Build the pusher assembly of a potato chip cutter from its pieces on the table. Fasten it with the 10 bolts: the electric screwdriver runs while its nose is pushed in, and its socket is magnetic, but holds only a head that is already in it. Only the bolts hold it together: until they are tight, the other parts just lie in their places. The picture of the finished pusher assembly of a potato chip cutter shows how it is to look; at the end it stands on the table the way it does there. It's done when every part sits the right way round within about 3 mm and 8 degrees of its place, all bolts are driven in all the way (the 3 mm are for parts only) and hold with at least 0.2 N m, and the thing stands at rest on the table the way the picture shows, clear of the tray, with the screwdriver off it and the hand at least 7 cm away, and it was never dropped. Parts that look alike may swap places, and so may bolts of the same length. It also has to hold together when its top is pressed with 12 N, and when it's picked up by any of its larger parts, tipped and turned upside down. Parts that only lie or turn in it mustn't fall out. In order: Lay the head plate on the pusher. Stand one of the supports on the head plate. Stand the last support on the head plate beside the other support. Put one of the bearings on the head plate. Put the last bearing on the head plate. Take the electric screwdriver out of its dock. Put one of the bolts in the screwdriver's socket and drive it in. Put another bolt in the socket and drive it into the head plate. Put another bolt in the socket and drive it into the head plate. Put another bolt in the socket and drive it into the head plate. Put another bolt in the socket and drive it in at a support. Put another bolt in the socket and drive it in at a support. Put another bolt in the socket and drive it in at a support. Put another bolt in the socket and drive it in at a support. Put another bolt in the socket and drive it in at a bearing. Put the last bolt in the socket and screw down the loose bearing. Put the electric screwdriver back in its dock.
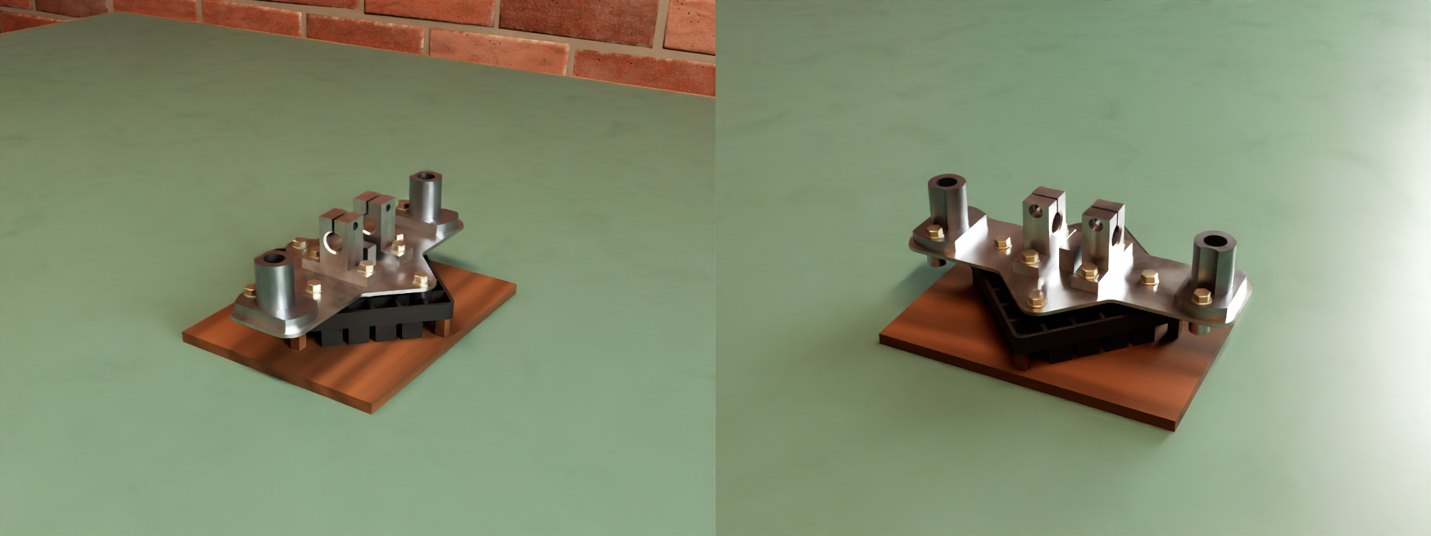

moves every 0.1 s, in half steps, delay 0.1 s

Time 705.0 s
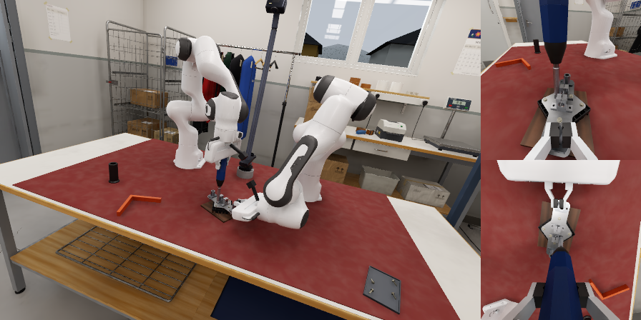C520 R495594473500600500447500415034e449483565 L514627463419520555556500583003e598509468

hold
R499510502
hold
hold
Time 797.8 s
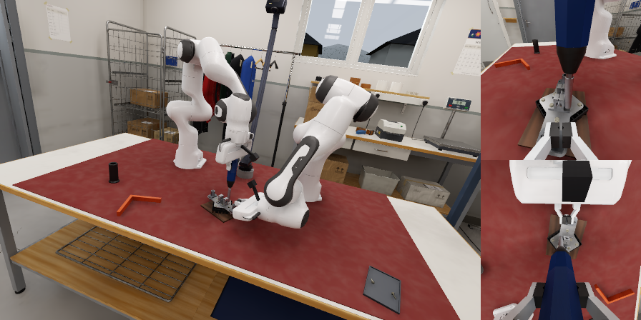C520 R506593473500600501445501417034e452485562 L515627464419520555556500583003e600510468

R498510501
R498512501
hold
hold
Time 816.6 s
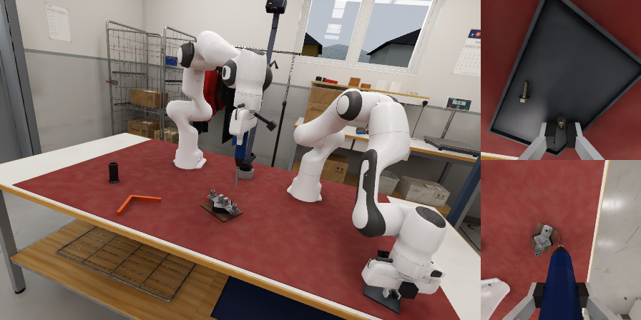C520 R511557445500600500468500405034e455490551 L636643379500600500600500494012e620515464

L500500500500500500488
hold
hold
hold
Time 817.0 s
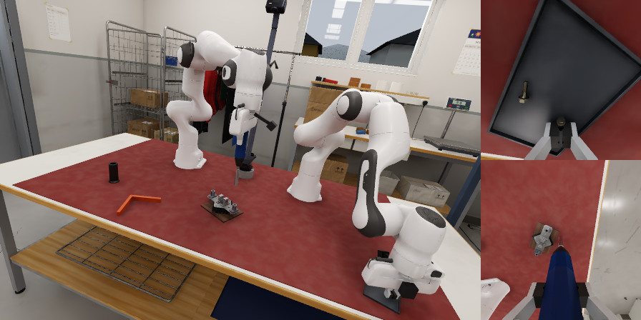C520 R511557445500600500468500405034e455490551 L636644379500600500600500494003e620515464

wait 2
L500498500
L500494500
L500484500
L500466500
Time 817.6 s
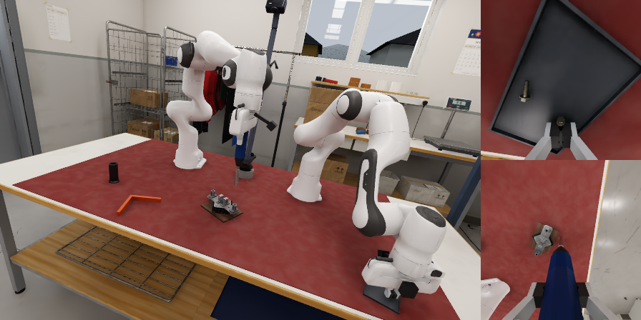C520 R511557445500600500468500405034e455490551 L636643379500600500600500494002e620515464

L500454500
L501456498
L500472500502500499500
L500488500
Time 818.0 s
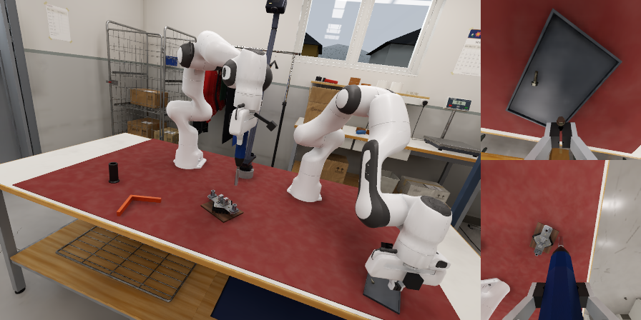C520 R511557445500600500468500405034e455490550 L636635379500600500600500494002e620510468

hold
L500500500
hold
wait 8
L494498502501498502500
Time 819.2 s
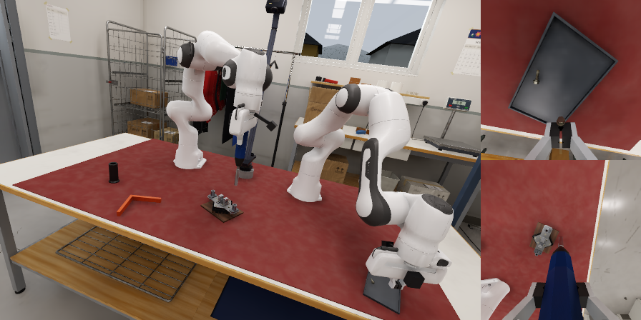C520 R511557445500600500468500405034e455490551 L636634379500600500600500494002e619509469

L482496509504494505500
L464490519507488510500
L444486529511482516500
L426480540516478520500
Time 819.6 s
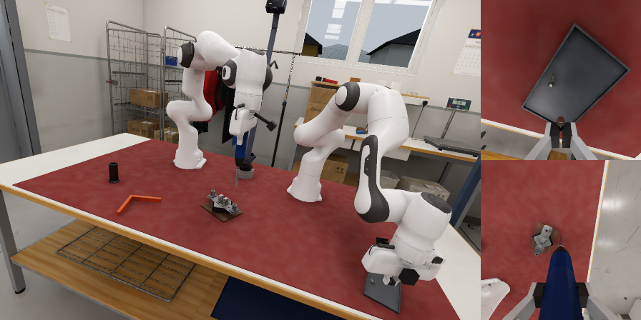C520 R511557445500600500468500405034e455490551 L630632382494600503600506501002e619508470

L414476546519474523500
L409474552522472525500
L407474552526472524500
L405476553528472523500
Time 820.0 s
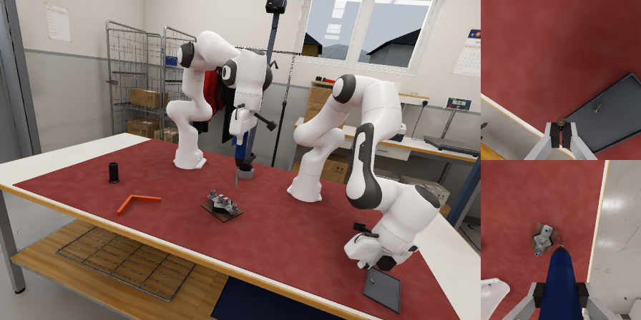C520 R511557445500600500468500405034e455490550 L612627392476596514595520522002e617502474

L403478552528474523500
L403476552528474523500
L404472549530474523500
L406474548531476520500
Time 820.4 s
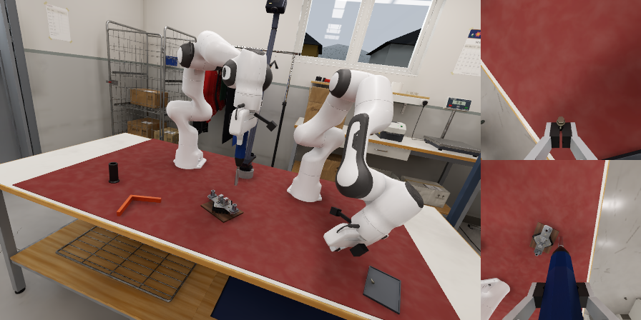C520 R511557445500600500468500405034e455490550 L594623401460589524586528543002e614499478

L404476551533478520500
L404480551533480521500
L405482553533482521500
L408486554533484521500
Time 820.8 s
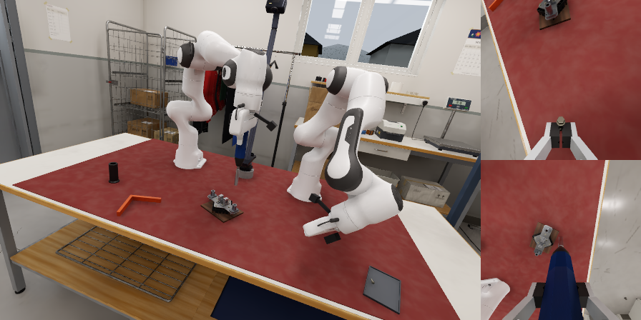C520 R511557445500600500468500405034e455490550 L571618413441573535572526565002e612497480

L407490552533486520500
L407492552533488520500e498512486
L404494551533488521500
L408494548531488522500
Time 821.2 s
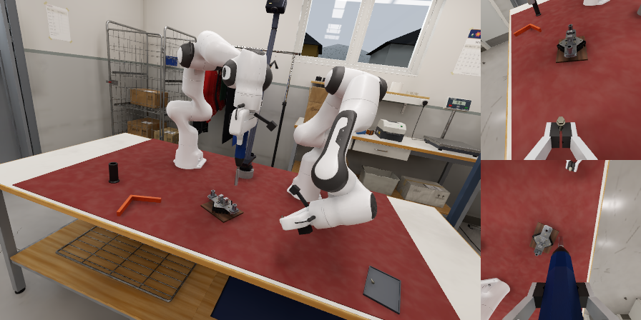C520 R511557445500600500468500405034e455490551 L554616422430557543562520576002e610498479

L408494548533490521500
R500498500 L408494550533492520500
R500500500 L408498550532494518500
R500506500 L414498546528496517500
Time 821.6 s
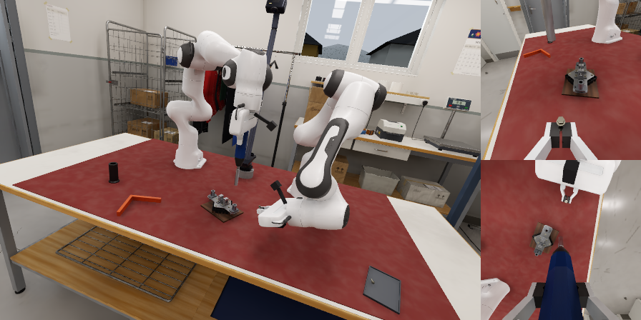C520 R511557445500600500468500405034e455490551 L534614432420535548554509583002e608502474

R500514500 L420498546523496514500
R500524500 L433498541515496508500
R499530502 L443500533
R499526502 L459500523502500501500
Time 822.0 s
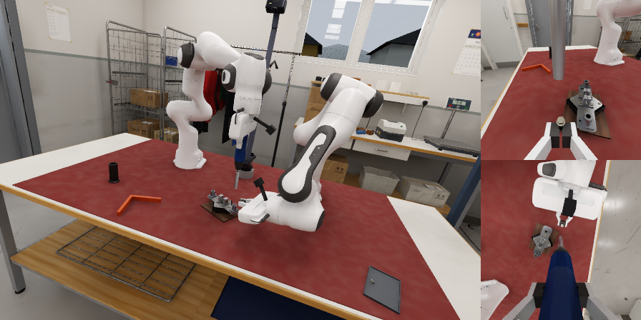C520 R511561445500600500468500405034e455490550 L516614442416518551551500586002e604507470

R500516500 L473502516
R500506500 L486502508
R500502500
hold
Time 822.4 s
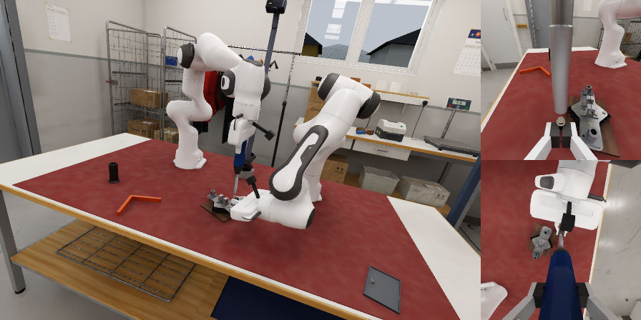C520 R511565445500600500468500405034e455491550 L510614445416517551552499586002e602507470

hold
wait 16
R500500500
R500504500
R502510499
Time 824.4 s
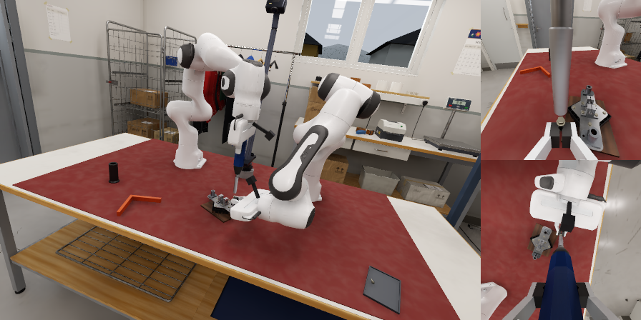C520 R511565445500600500468500405034e455491550 L510614445416518551552499586002e602507470

R502514501
R501514502 L500498500
R500510500
R499508498
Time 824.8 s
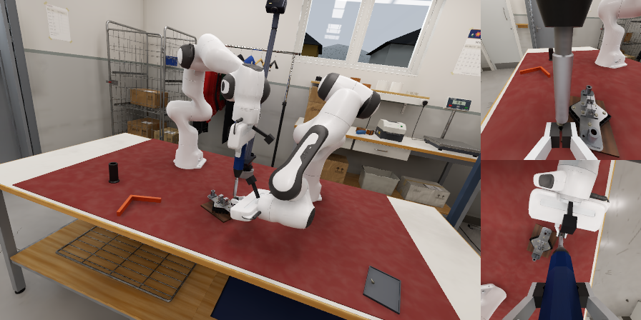C520 R511568445500600500468500405034e456491549 L510614445416518551552499586002e602507470

R500512500
R500514500
R500512500
R498510501500498500500
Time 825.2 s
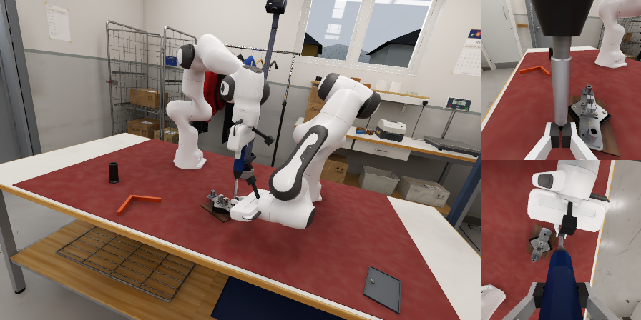C520 R511569445500600500468500405034e456491549 L511614445416518551552499586002e602507470

R498508501
R501502502
R500498500
L500498500
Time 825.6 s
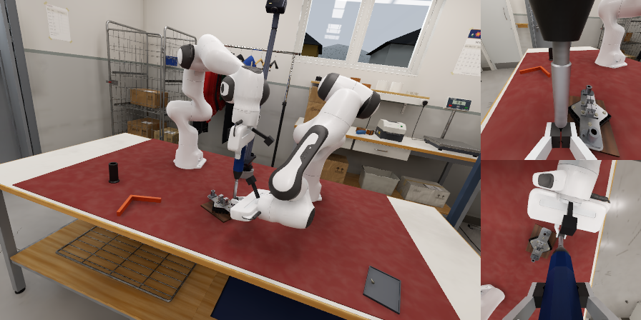C520 R511570445500600500469500405034e456491549 L510614445416518551552499586002e602507470

hold
hold
hold
R500500500
hold
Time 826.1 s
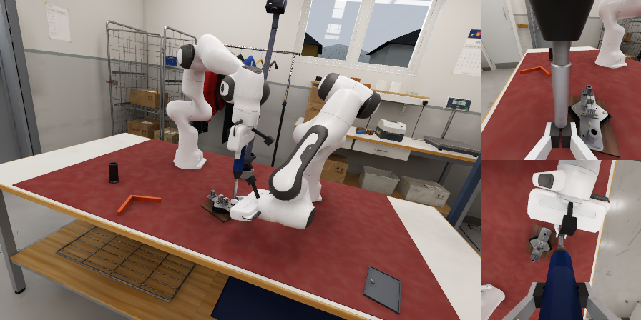C520 R511569445500600500469500405034e456491549 L510614445416518551551499586002e602507470

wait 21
L500500500500500500515
L500500500500500500512
hold
hold
hold
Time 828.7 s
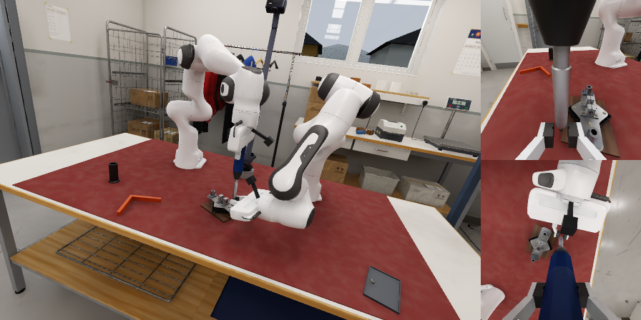C520 R511570445500600500469500405034e456491548 L510614445416518551552500586014e602507470

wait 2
R498496501
R495496504 L502500499
R491498511500504500500 L512502497
R489500518500508500500 L522506498
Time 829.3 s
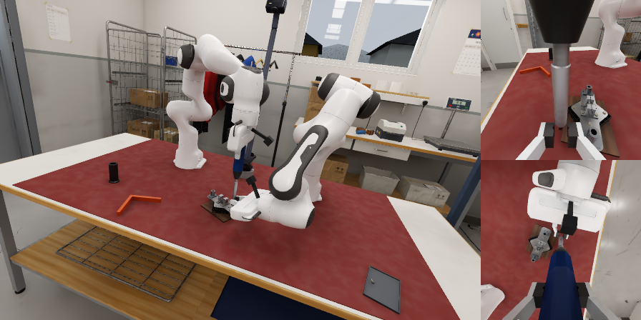C520 R510570445500600500469500405034e455491549 L511614445416518551552499586014e602507470

R490504530500516500500 L530514510498504499500
R494512543500524500500 L531522526497508497525
R503526547500528500500 L516530539497508497500
R508536541500526500500 L495536545499506498500
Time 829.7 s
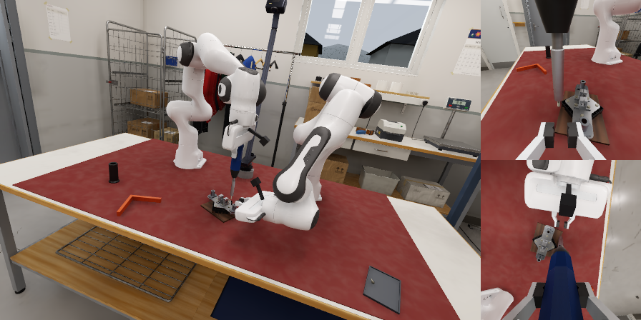C520 R508572452500600500458500409034e454488554 L516617448417519553554500584014e603507470

R508544529502518499500 L478534544499504498500
R504544513500508500500 L472526531
R503542503 L476516517
R502540501 L484512511
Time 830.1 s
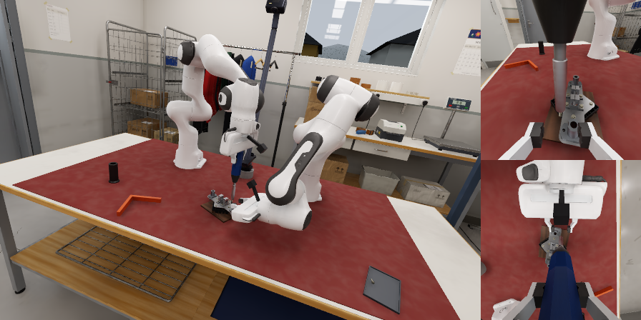C520 R510580458500600500445500416034e454488556 L513623456419520555556500583039e600510468

R502530501
R500518500
R500506500 L500500500
R500502500500502500500
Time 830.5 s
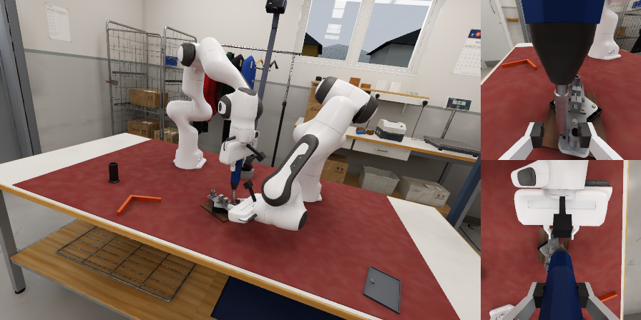C520 R510587458500600500445500416034e455489553 L511625457419521555556500583039e599511467

hold
hold
hold
hold
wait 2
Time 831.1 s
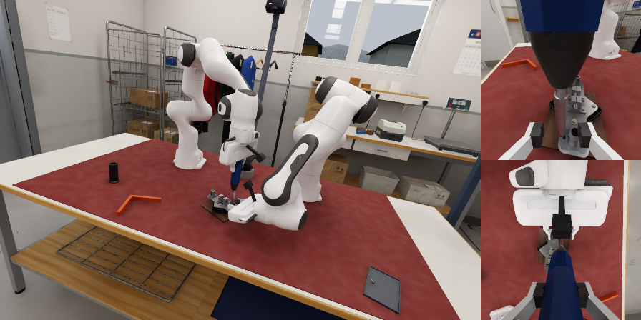C520 R510588458500600500445500417034e455489553 L511625457419521555556500583039e599511467

hold
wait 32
R501500502 L500502500
R503502503 L500504500
R504504505 L500506500
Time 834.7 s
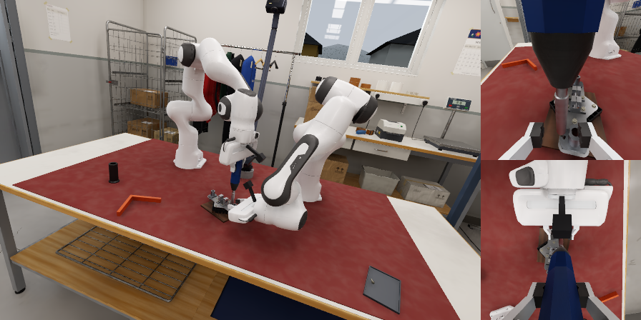C520 R510588458500600500445500417034e455489553 L511625457419521555556500583039e599511467

R504506505 L499506498
R501508502 L499506498
R500508500 L500506500
R500506500
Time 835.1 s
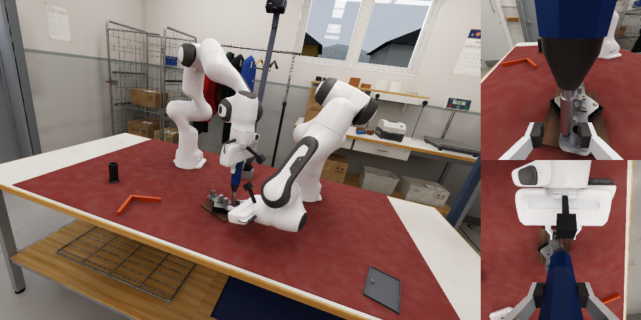C520 R511590459500600500445500417034e455489553 L511626457419521555556500583039e599512466

R500502500 L498504501
hold
hold
L500504500
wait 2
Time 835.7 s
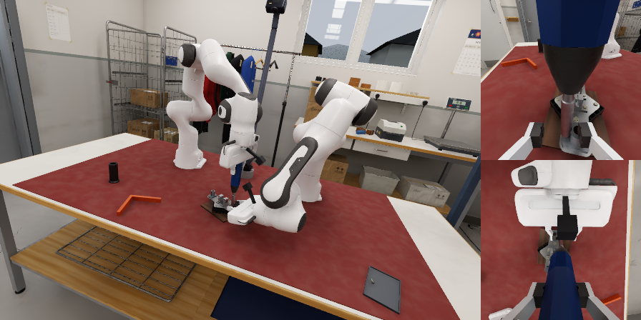C520 R511591459500600500445500417034e456489552 L510627457419521555556500583040e599513466

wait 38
R500498500
R500502500
R500504500
R500506500
R500506500
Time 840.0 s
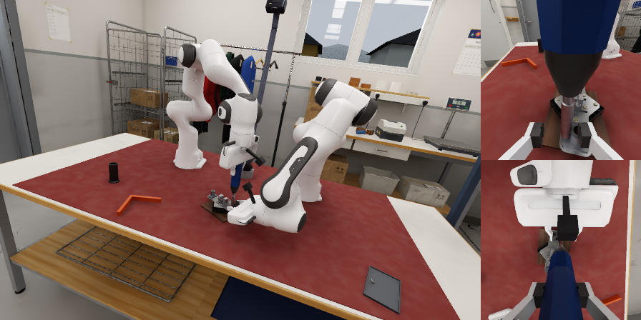C520 R511592459500600500445500417034e456490552 L510627457419521555556500583040e599513466

R501510502
R501512502
R501512502
hold
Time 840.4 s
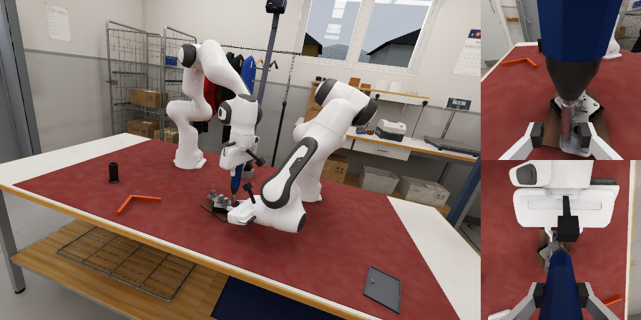C520 R511593459500600499445500417034e456490552 L510627457419521555556500583040e599513466

hold
R498510501
R498512501
hold
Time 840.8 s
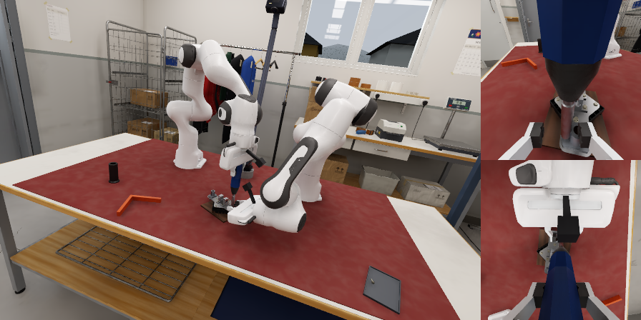C520 R511593459500600500445500417034e456490551 L510627457419521555556500583040e599513466

hold
hold
hold
hold
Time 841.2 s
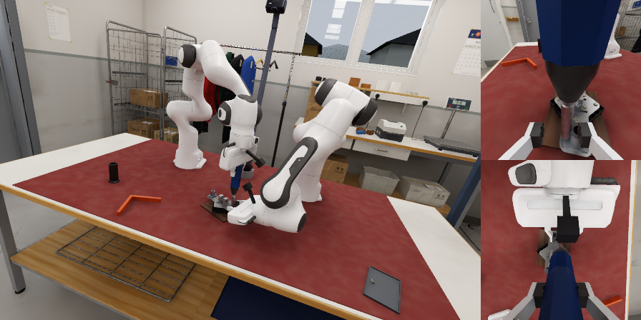C520 R511593459500600500445500417034e456490551 L510627457419521555556500583040e599513466

hold
R498512501
hold
hold
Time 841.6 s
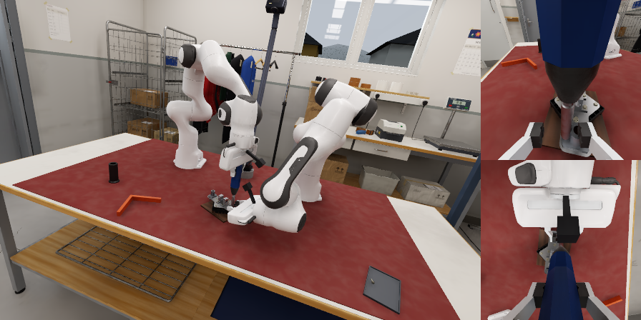C520 R511594459500600500445500417034e456490551 L510627457419521555556500583040e599513466

R501510502
hold
R499510502
hold
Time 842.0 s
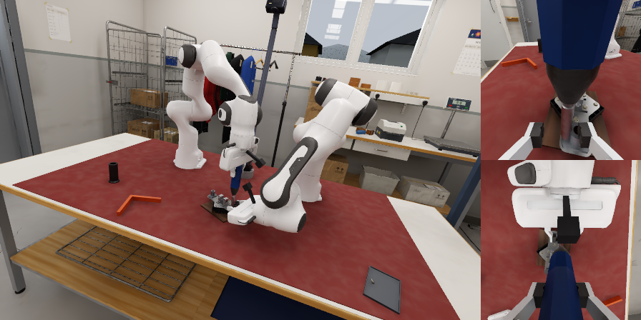C520 R511594459500600500445500417034e456490551 L510627457419521555556500583040e599513466

R499512502
hold
hold
hold
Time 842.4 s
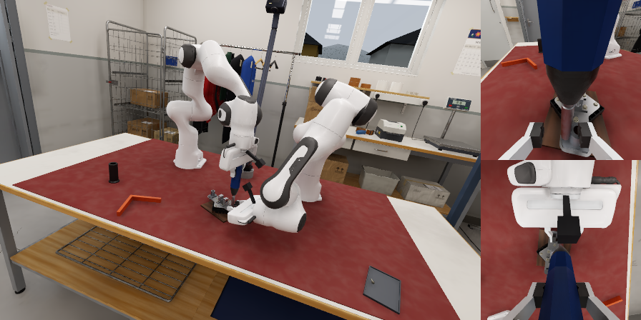C520 R511594459500600499445500417034e456490551 L510627457419521555556500583040e599513466

hold
R500512500
hold
hold
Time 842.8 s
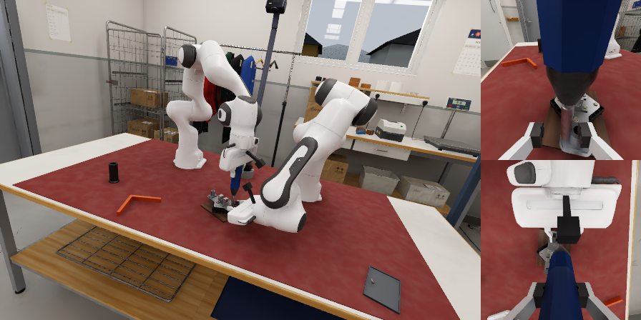C520 R511594459500600500445500417034e456490551 L510627457419521555556500583040e599513466

R499510502
hold
hold
hold
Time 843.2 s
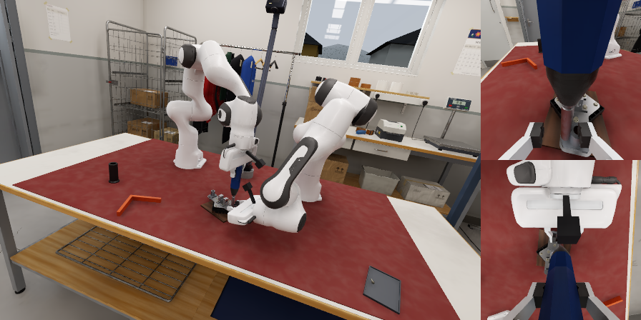C520 R511594459500600500445500417034e456490551 L510627457419521555556500583040e599513466

hold
hold
hold
hold
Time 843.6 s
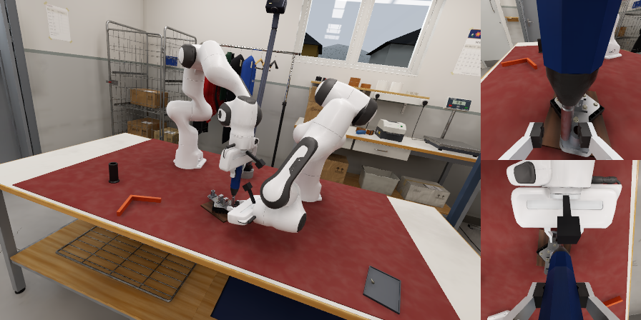C520 R511594459500600500445500417034e456490551 L510627457419521555556500583040e599513466

hold
hold
hold
hold
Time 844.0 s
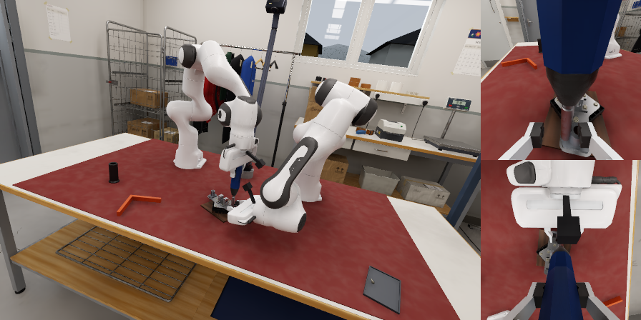C520 R511594459500600500445500417034e456490551 L510627457419521555556500583040e599513466

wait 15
R501508502
R499504502
R499494502
R499482502
R498466501
R495440497
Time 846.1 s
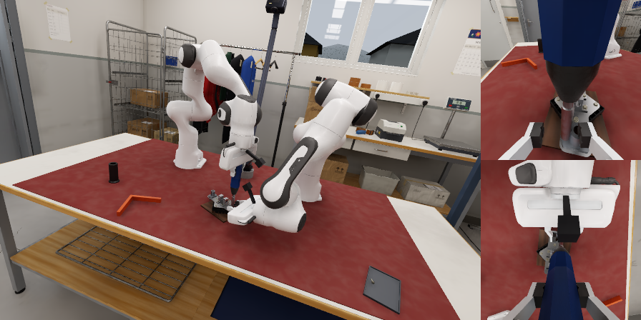C520 R511593459500600499445500417034e456490552 L510627457419521555556500583040e599513466

R486428489502498499500 L502500501
R472428481500494500500 L504494499
R452432470500492500500 L509484495
R434442461500490500500 L521472487
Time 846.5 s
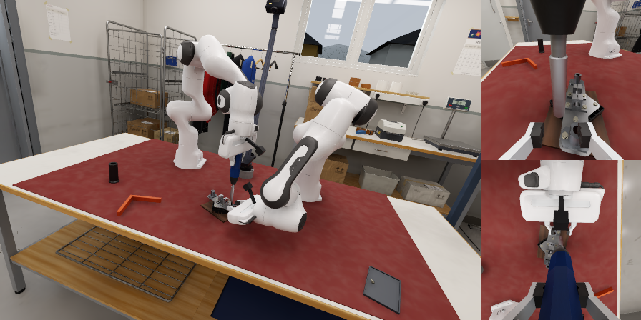C520 R508580457500600499447500415034e453487556 L511626457419521555556500583039e599512466

R421450450500488500500 L535466477494502502500
R417454443500486500500 L549464467487504504500
R416452439500486500500 L556470463471508507475
R418454441500486500500 L563482461453512510500
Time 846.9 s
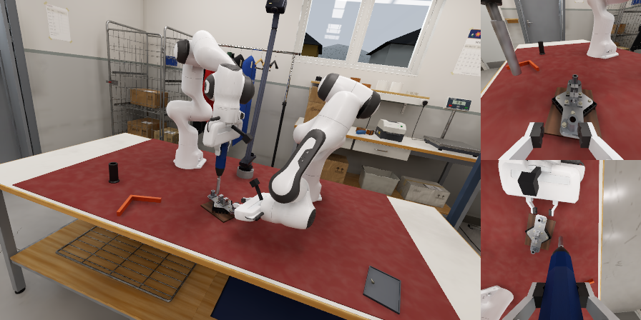C520 R492569447501600500455500411034e449487555 L518620453419522555557504582039e602506470

R419456443501486502500 L564494462439520512500
R425460449501486502500 L564502462431526512500
R438466460500490500500 L560504462429530513500
R454476472498494501500 L558504458428534511500
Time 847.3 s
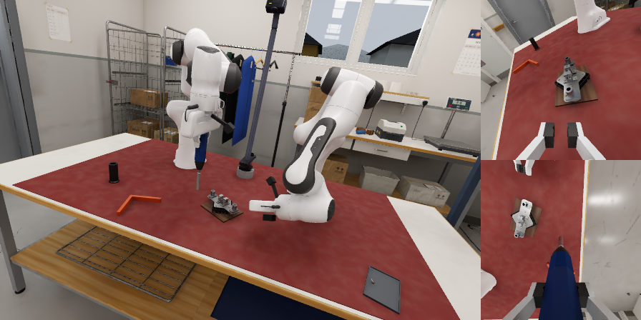C520 R477561436500600500464500407034e447489550 L529618446423536552563536569014e606500477

R472486483498496501500 L556502456430538510500
L557502458431542508500
R498496499 L561504459433544507500
L562502463437548504500
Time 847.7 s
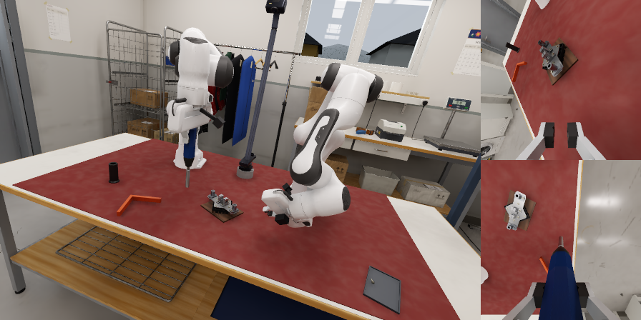C520 R469557431500600500468500405034e445490548 L544618436434559546571568515014e607495482

L565504466438550503500
L569504471440554503500
L572506475445558504500
L570508475449560504500
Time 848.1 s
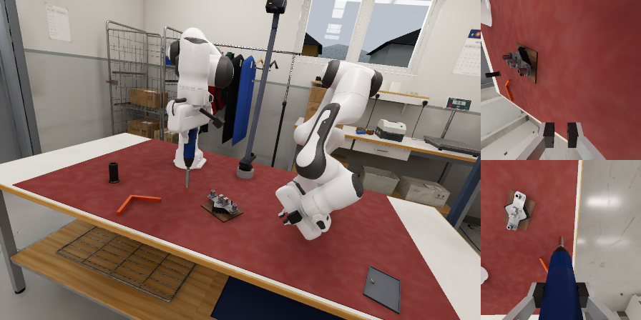C520 R469557431500600500468500405034e445490548 L558619429446576536563565457014e608492487

L571510473453562503500
L571512467456566505500
L570512463458568506500e525504493
L568514463460568506500
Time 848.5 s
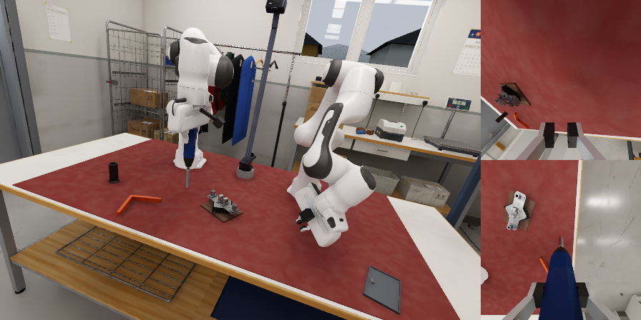C520 R469557431500600500468500405034e445490548 L573621423459586529529542414014e611491489

L567514466462568505500
L567516466463570502500
L568518463466572499500
L566518462468572499500
